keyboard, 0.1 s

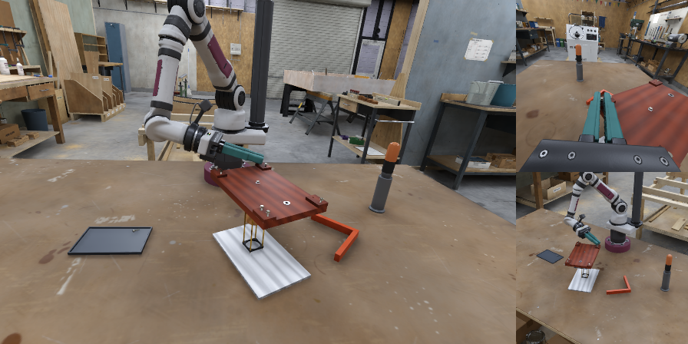R 16 218 612, 97 24 -2, -2 0 -100, 6. Camera 407, 3 38 92, 100 -7 0

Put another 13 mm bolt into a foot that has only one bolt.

> z15
